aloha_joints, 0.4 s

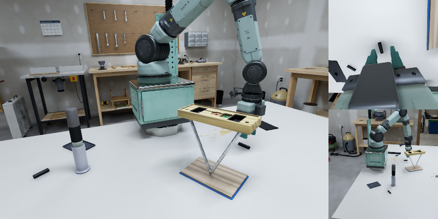R joints -37 48 2 118 -5 15 29, 322 229 72, 0 0 -100, 25 -97 0, 40. Camera 816 -258 370, -91 30 -30, 33 94 -4
[-0.653, 0.831, 0.031, 2.054, -0.092, 0.260, 0.513, 0.43]

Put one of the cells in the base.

[-0.655, 0.854, 0.027, 2.051, -0.095, 0.239, 0.511, 0.43]
